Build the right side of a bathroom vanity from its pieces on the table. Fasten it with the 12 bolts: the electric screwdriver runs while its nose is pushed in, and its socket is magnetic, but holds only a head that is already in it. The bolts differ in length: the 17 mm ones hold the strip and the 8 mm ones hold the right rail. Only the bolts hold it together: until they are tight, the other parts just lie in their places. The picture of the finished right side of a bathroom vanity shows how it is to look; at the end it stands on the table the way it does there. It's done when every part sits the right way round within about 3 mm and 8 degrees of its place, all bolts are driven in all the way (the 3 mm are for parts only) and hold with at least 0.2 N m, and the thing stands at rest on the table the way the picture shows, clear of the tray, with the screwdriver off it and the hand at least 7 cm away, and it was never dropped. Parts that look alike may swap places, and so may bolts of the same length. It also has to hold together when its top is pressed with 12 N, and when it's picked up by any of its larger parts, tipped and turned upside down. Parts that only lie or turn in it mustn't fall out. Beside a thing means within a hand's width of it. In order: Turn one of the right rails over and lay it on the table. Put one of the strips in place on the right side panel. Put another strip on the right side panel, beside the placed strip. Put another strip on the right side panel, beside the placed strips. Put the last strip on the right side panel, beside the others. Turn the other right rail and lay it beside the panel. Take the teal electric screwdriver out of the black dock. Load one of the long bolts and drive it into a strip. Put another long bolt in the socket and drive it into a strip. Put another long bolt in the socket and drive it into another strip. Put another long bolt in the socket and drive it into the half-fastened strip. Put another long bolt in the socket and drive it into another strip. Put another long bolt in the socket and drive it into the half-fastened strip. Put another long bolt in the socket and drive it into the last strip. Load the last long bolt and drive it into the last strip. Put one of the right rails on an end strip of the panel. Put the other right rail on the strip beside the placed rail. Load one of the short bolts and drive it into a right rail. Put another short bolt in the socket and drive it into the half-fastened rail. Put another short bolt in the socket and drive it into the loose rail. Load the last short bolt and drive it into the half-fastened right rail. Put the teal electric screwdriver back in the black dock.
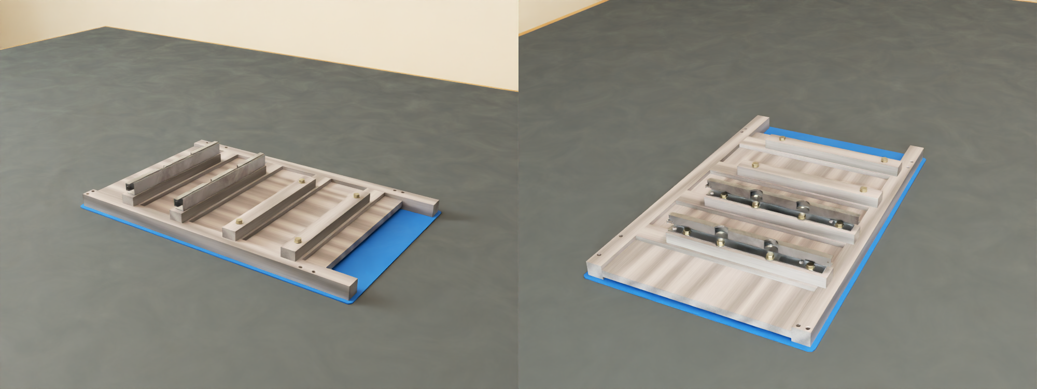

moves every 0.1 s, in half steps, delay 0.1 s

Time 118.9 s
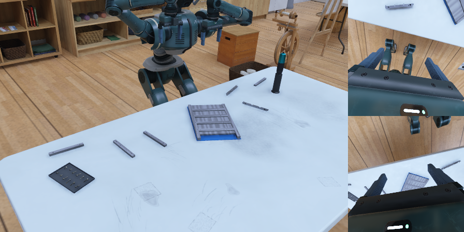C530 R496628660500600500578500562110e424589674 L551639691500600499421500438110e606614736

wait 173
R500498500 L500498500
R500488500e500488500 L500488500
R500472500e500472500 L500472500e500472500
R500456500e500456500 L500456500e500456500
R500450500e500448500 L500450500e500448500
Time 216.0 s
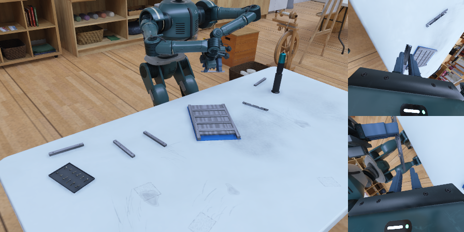C530 R545668664490578562519563424022e477631642 L565675676509579439524439425013e620610749

R521520532511508507500 L478492495486512488500
R510518520505504504500 L486496497490508492500
R504512511 L493498500495504496500
L497500499
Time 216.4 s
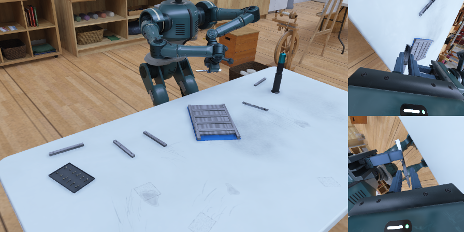C530 R550671670490571569511570430022e482634643 L560673675510571430510429430013e618611746

R498502501500500500500
hold
R500500500
hold
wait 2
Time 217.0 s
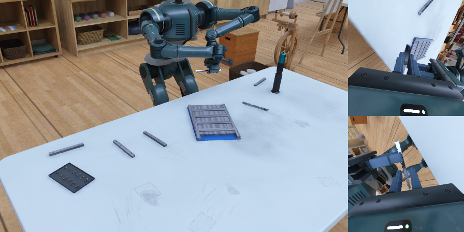C530 R550672671490571569510570430022e482634643 L559673675510570429510429430013e618611746

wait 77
R496500505
R494502509
R495508510
R497512511
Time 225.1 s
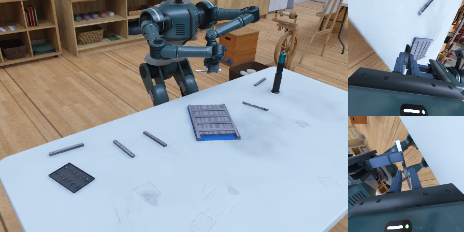C530 R550672672490571569510570430022e481634643 L559673675510570429510429430013e618611746

R497510511
R498508508
R500506504
hold
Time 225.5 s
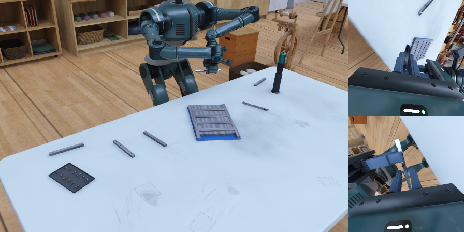C530 R549674674490571569510570429022e480635643 L559673675510570429510429430013e618611746

hold
R500500500501500502478
hold
R500500500500500500500
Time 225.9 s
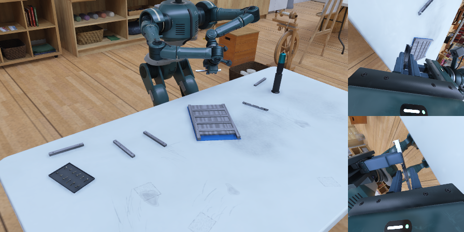C530 R549674674489571570510570430019e481636643 L559673675510570429510429430013e618611746

hold
hold
hold
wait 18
L500500500500500500517
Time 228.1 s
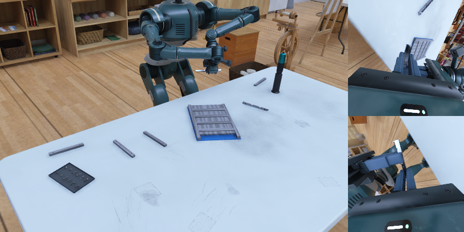C530 R549674674489571570510570430006e481636643 L559673674510570429510429430013e618611746

hold
hold
hold
hold
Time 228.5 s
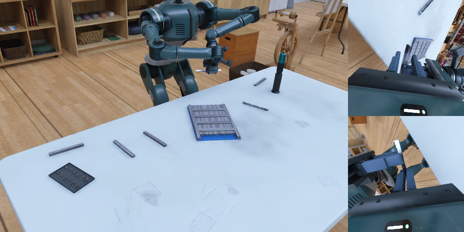C530 R549674674489571570510570430006e481636643 L559673674510570429510429430030e618611746

L500494507
L499484517
L496468533
L494456544
L494458541
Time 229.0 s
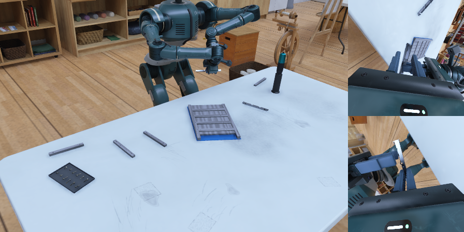C530 R549674674489571570510570430006e481636643 L559670678510570429510429430030e619609748

L497470530
L499486517
hold
hold
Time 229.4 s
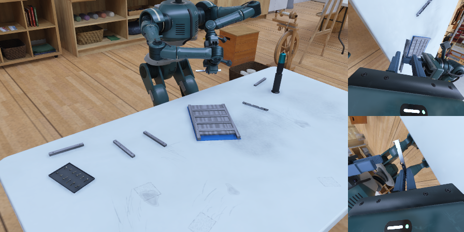C530 R549674674489571570510570430006e481636643 L558663685510570429510429431030e620605752

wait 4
B501499500
B502497500
R500500500 B504494500
B506490500
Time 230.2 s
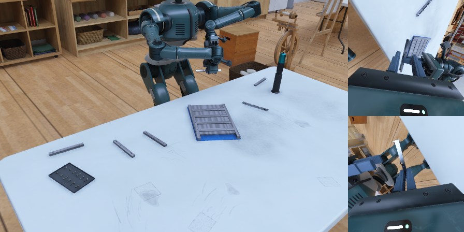C530 R549674674489571570510570430006e480636643 L558663685510570429510429431030e620605751

B508487500
B510484500
B511481500
B513477500
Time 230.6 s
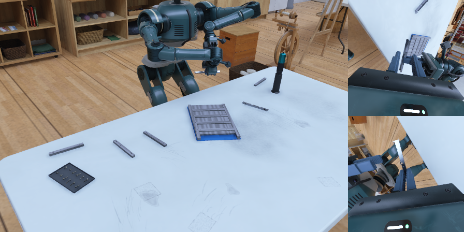C530 R547674668489571570510570430006e478636637 L556663679510570429510429431030e618605745

B515475500
B517473500
B518471500
L500498500 B519468500
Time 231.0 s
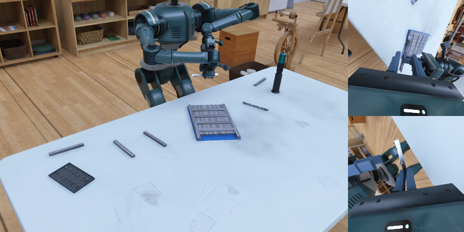C530 R543674657489571570510570430006e474636626 L551663667510570429510429430030e614605734

B520466500
B522465500
B523463500
B523462500
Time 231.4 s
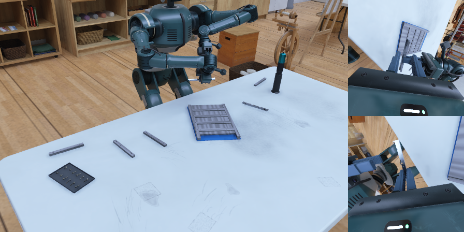C530 R537674641489571570510570430006e468636610 L546663652510570429510429431030e608605719

B523461500
B524461500
B524460500
B524460500
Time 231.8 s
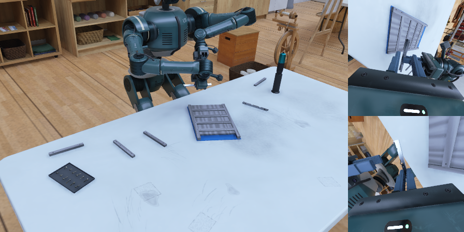C530 R530674623489571570510570430006e461636592 L539663634510570429510429431030e601605700

B524460499
B524461499
B524461500
B523462500
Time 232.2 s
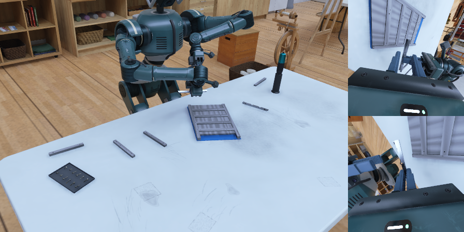C530 R523674604490571570510570430006e454636573 L532663615510570429510429430030e594605681

B522463500
B521465500
B520467500
B519469500
